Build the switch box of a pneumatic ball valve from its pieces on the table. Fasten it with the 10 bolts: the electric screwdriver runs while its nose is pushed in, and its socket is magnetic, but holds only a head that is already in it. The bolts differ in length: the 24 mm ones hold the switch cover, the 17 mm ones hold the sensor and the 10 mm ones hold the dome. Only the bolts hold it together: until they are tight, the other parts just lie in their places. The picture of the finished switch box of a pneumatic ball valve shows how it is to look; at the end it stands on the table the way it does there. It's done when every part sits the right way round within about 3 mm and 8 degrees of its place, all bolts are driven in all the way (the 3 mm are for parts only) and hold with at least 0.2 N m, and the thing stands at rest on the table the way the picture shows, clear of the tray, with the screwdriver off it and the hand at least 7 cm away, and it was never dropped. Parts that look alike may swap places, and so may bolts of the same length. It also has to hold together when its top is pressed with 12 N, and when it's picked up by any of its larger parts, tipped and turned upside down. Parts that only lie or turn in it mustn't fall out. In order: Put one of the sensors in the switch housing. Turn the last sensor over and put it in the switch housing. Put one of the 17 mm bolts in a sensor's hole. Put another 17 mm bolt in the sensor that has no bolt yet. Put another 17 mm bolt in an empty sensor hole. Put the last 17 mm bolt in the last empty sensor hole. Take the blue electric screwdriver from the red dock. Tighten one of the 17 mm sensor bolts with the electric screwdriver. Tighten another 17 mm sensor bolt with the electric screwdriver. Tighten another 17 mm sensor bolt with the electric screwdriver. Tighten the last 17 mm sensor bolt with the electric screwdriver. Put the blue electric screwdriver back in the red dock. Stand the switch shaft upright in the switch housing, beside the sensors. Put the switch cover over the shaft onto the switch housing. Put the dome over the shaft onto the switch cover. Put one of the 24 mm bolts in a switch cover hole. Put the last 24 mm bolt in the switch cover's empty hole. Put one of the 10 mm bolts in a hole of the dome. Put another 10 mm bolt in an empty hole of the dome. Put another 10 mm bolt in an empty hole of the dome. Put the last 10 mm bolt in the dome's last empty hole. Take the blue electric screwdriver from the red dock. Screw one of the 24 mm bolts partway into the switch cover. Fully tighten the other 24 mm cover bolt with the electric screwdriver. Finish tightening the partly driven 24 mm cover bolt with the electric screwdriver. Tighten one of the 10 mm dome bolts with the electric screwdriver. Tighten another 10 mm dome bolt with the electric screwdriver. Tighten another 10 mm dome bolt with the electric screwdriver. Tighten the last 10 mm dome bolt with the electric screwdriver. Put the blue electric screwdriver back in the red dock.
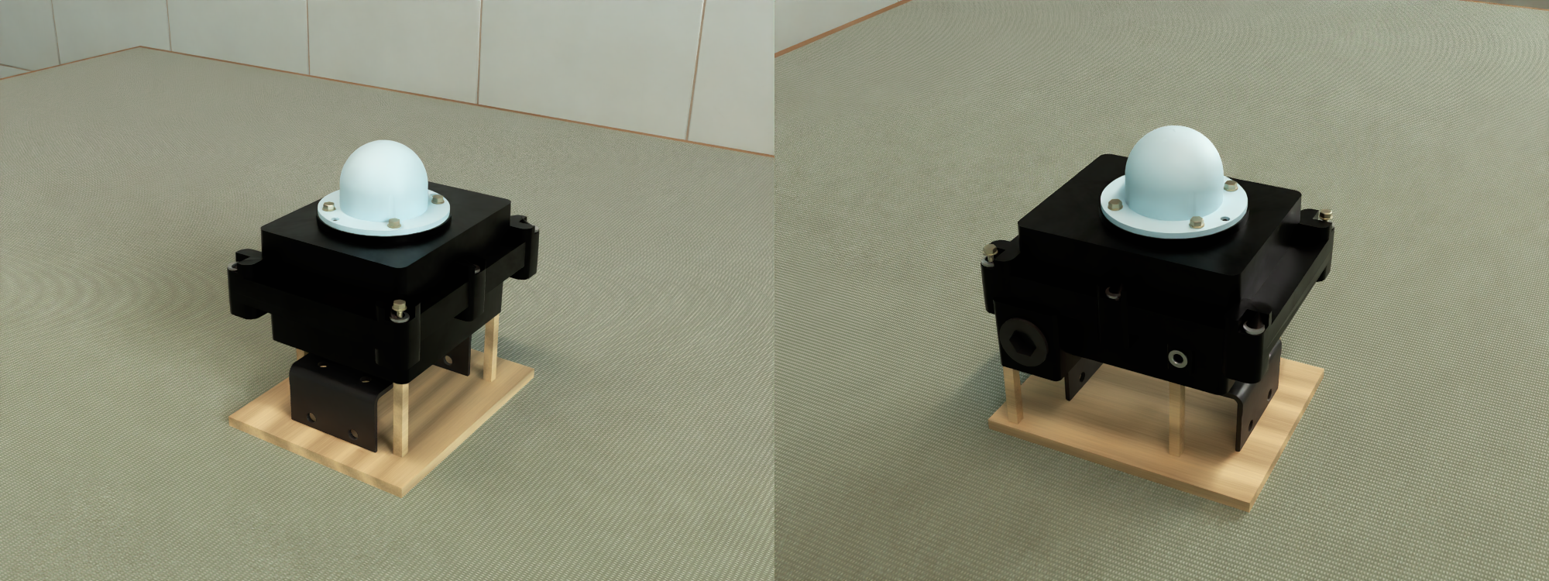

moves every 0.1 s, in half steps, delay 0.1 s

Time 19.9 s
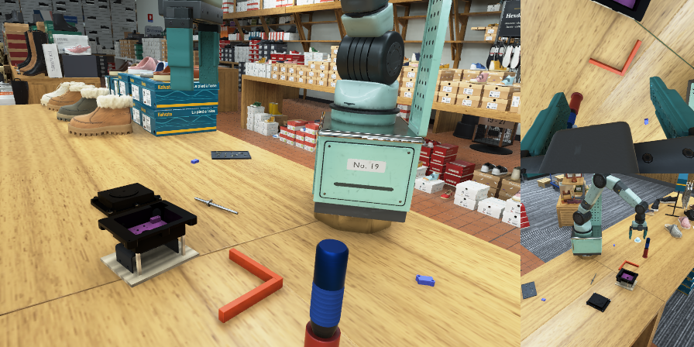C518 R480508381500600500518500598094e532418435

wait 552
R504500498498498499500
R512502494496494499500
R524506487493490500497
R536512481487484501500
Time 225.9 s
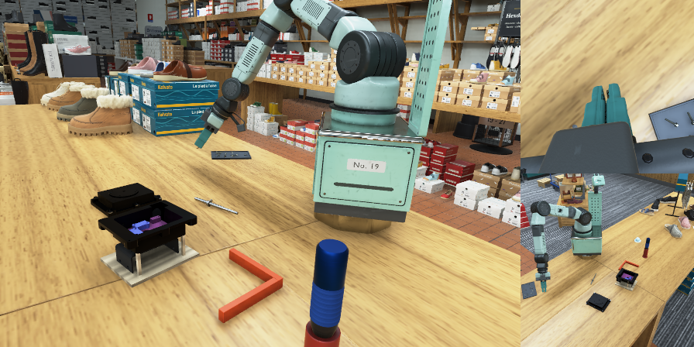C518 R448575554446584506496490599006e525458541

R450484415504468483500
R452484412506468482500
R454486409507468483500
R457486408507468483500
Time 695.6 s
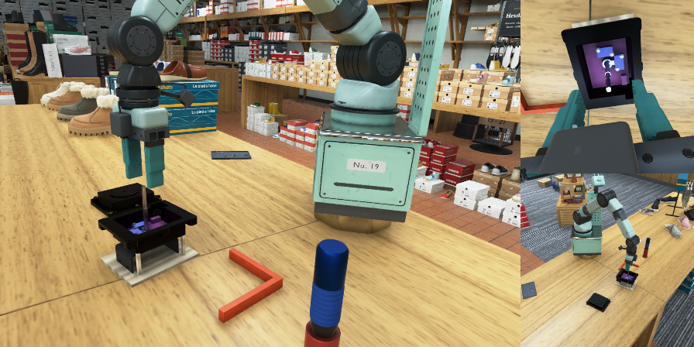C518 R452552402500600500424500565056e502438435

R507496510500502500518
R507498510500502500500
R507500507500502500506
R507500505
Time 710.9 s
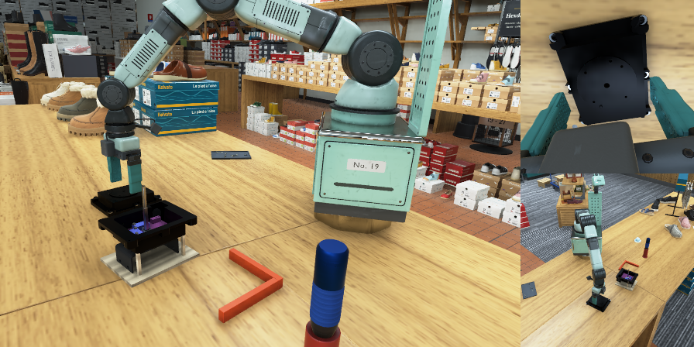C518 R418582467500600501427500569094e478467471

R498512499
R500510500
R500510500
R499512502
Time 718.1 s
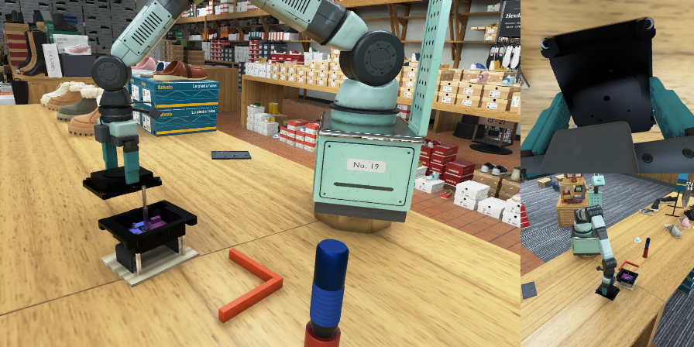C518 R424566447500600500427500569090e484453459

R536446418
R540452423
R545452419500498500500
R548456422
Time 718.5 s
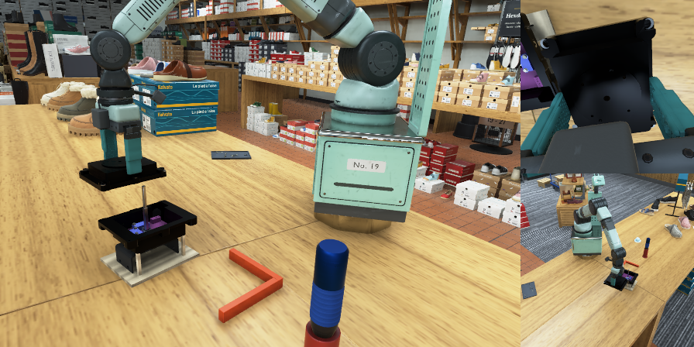C518 R431557433500600500427500568090e491444451

R550462423
R556466422
R553476429500498500500
R550488437
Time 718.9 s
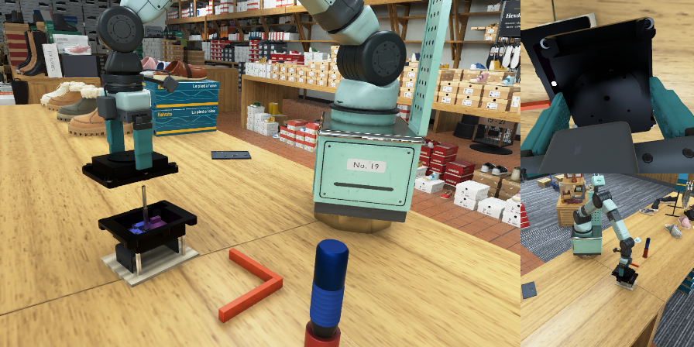C518 R443548414500600500427500568090e499437443

R537500455
R529506466
R516508482
R507508493
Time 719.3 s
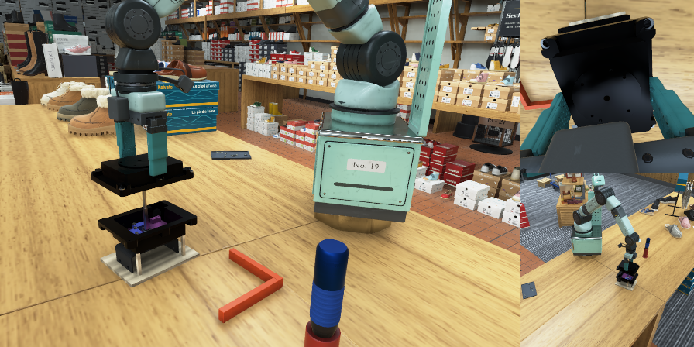C518 R451547404500600500426500567090e504435437

hold
hold
hold
hold
hold
hold
R500498500
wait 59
R500498500
R500500500
R500504500
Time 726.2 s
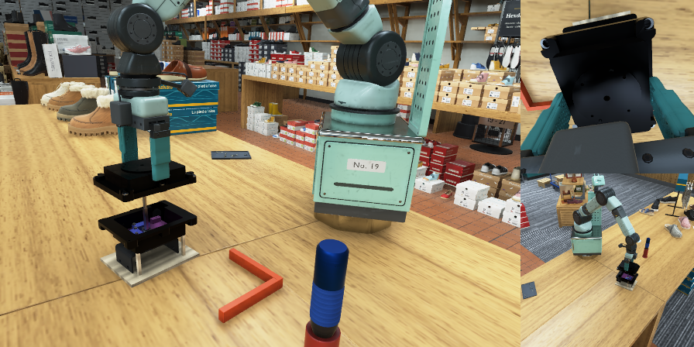C518 R452548403500600500426500567090e504436436

R500506500
R500508500
R498510499
R498512499
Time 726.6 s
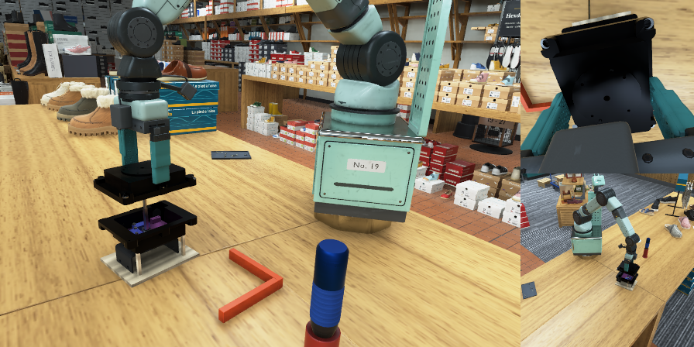C518 R452550403500600500426500567090e503437436

R499510502
R499510502
R500508500
R500506500
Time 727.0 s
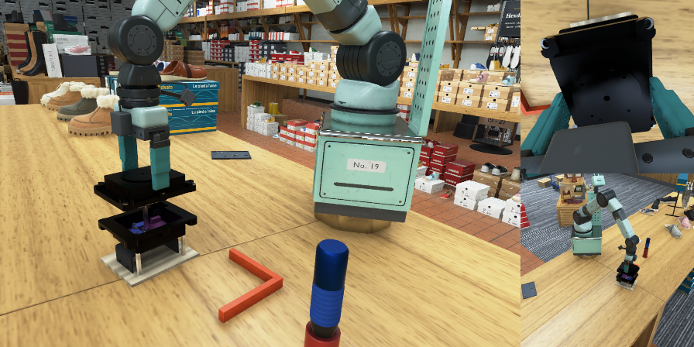C518 R452553403500600500426500567090e502438435

R500504500
R500506500
R500504500
R500502500
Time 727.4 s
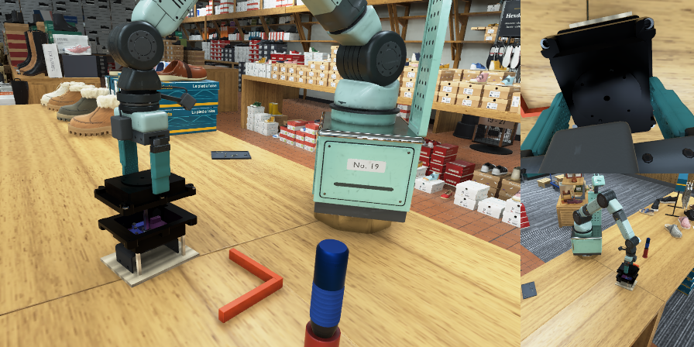C518 R452555403500600500426500567090e501439435

R500502500
R500502500
R500502500
R500502500
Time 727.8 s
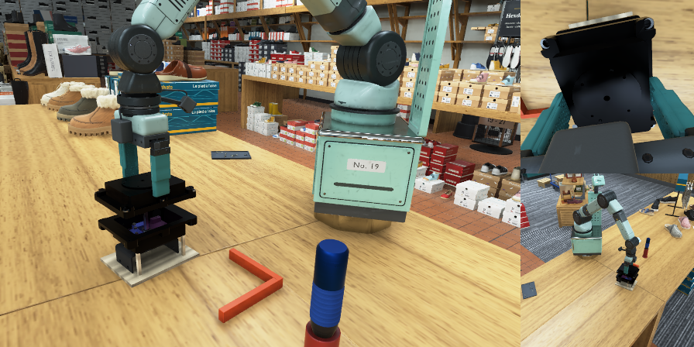C518 R452556403500600500426500567090e501440435

R500502500
hold
R500502500
hold
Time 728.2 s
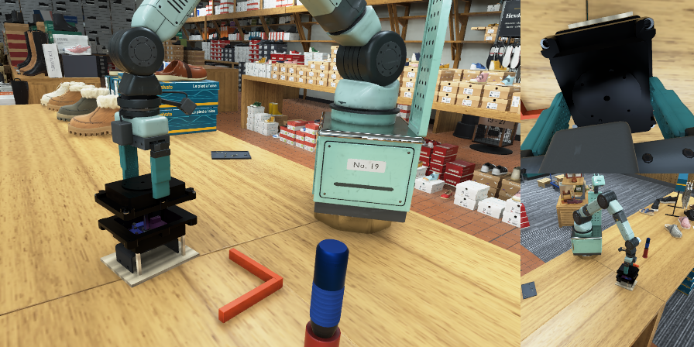C518 R452556403500600500426500567090e500440435

R500502500
R500502500
R500502500
R500502500
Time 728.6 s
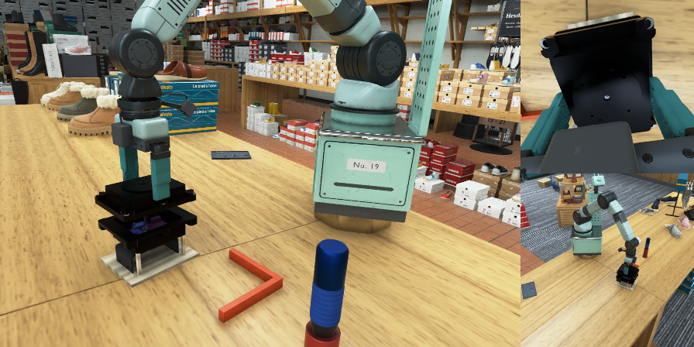C518 R452557403500600500426500567090e500441434

R500502500
R500502500
R500502500
hold
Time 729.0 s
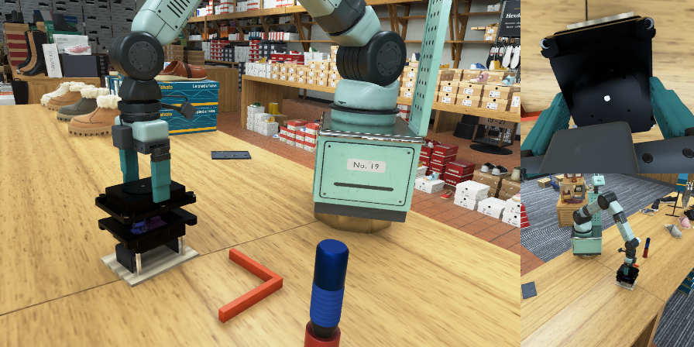C518 R452558403500600500426500567090e500441434

R500500500
hold
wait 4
Re492502514
hold
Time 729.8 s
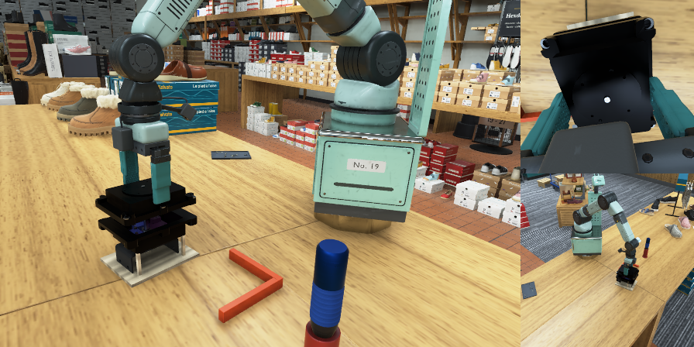C518 R452559403500600500426500567090e499441434

R500498500
hold
hold
hold
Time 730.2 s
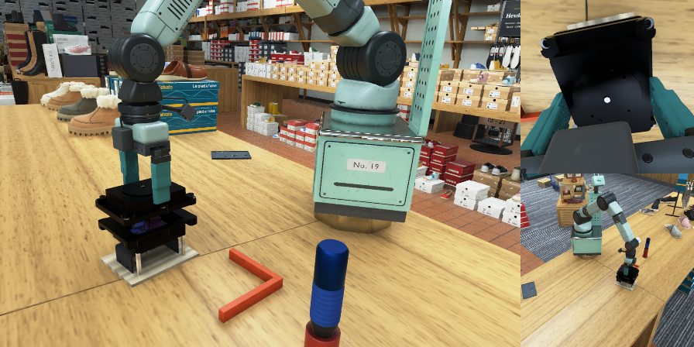C518 R452559403500600500426500567090e498442436

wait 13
R500500500
R500502500
R500504500
R500506497
R500508497
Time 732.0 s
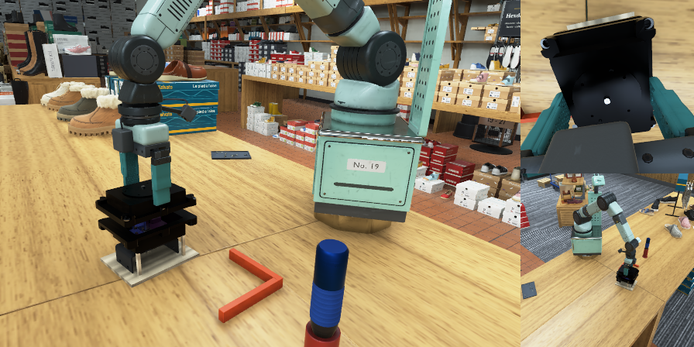C518 R452560403500600500426500567090e498442436

R500510500
R500510503
R499510502
R500508500
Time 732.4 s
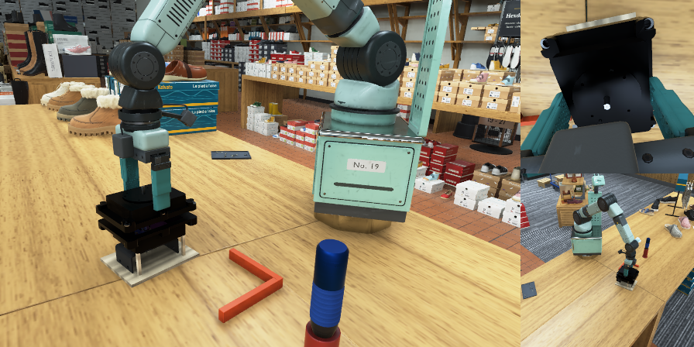C518 R452562403500600500426500567090e497444435

R500508500
R500506500
R500504500
R500502500
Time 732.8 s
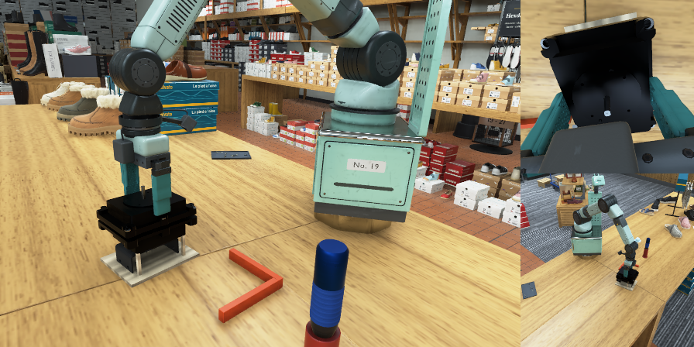C518 R452564403500600500426500567090e496445434

R500502500
hold
hold
hold
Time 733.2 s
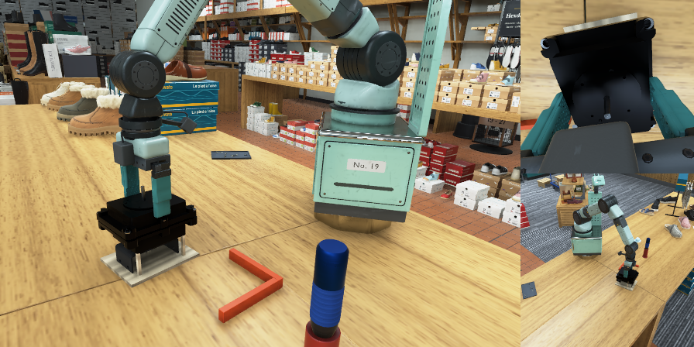C518 R452565403500600500426500567090e496445434

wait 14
R500498500500498500500
R501500498
hold
hold
R500498500
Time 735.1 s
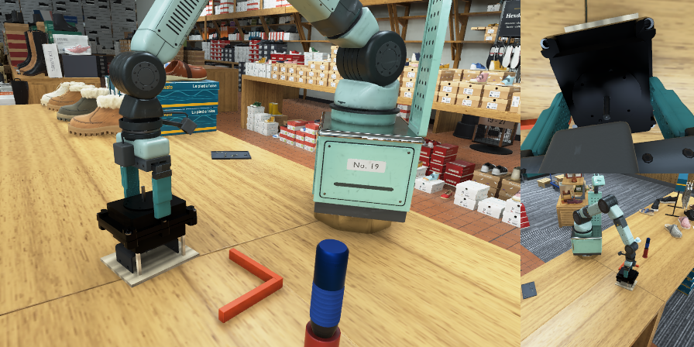C518 R452565402500600500425500566090e496446434

R500500500
hold
R500500500
hold
R500500500
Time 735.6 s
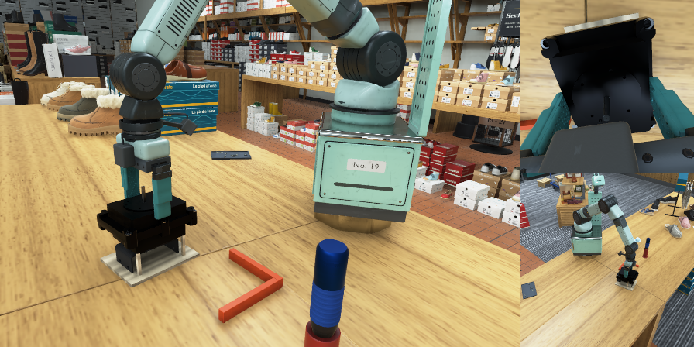C518 R452566402500600500425500567090e496446434

hold
hold
hold
hold
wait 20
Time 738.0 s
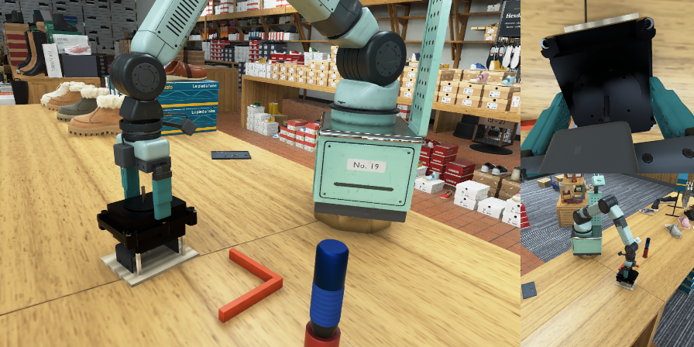C518 R452566403500600500425500566090e496446434

hold
hold
hold
hold
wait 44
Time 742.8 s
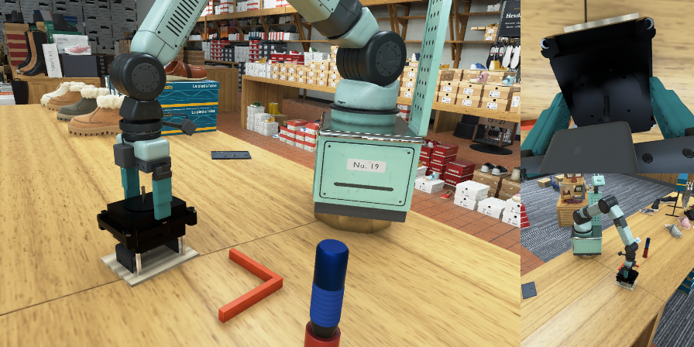C518 R452566403500600500425500566090e496446434

hold
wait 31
R500498500500500500514
R500500500
hold
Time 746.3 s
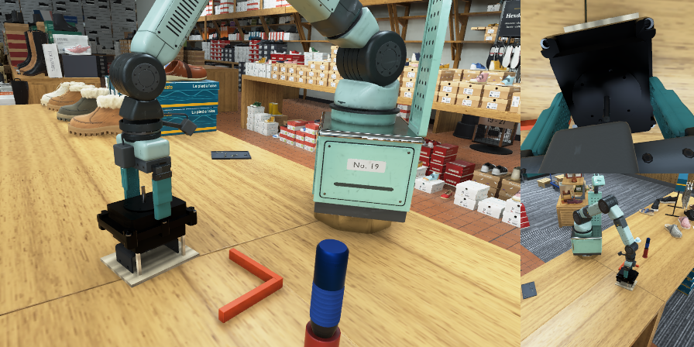C518 R452566402500600500425500566090e496446434

hold
hold
R500498500
R500494500
R500486500
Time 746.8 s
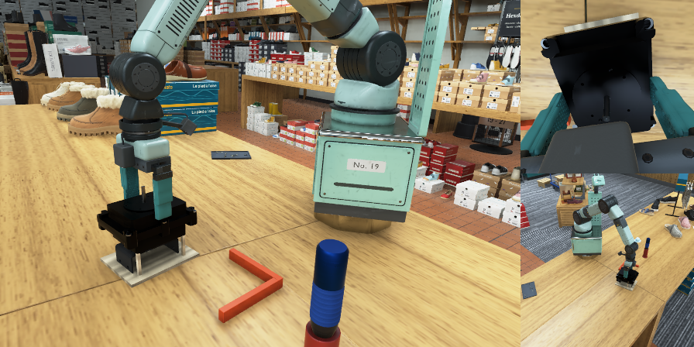C518 R452566402500600500425500566094e496446434

R500478500
R501466498
R502454497
R504442491500496500500
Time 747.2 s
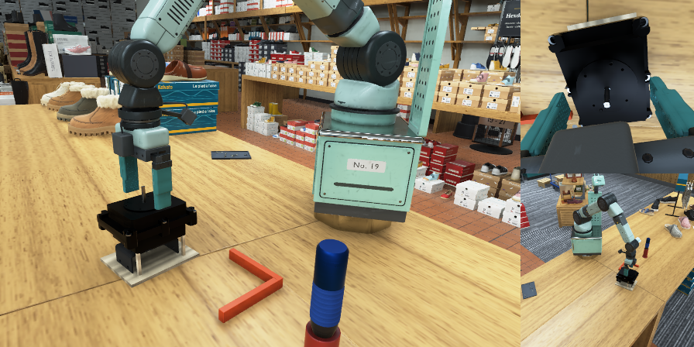C518 R452560402500600500425500566094e498443435

R508434481500494500500
R517426466500490500500
R528424451500486500500
R535428441500482500500
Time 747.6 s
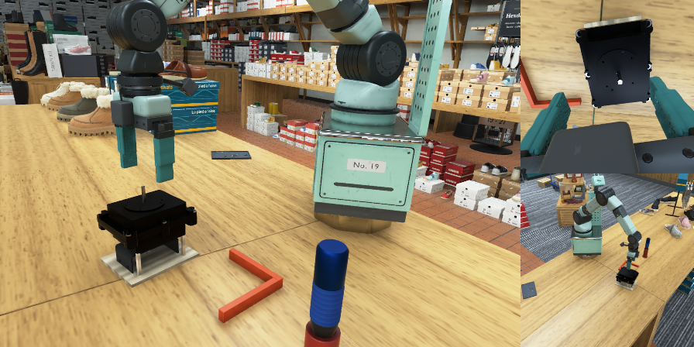C518 R455545397500600500422500562094e503436436

R540436433500480500497
R547442430500478500500
R554448428501478498500
R556452425500476500500
